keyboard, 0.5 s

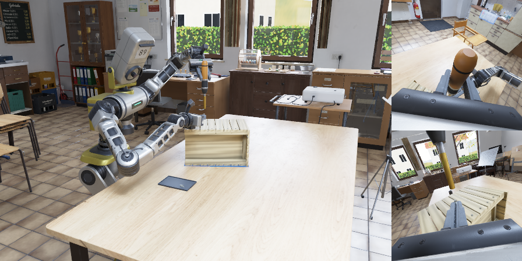R 33 408 1564, 58 11 81, 81 1 -59, 2. L 43 217 1565, 20 51 -84, -97 0 -24, 30. Base. Camera 662, 0 29 96, 100 0 0

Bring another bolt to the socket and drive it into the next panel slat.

R> x1 L> f19 w1 x29
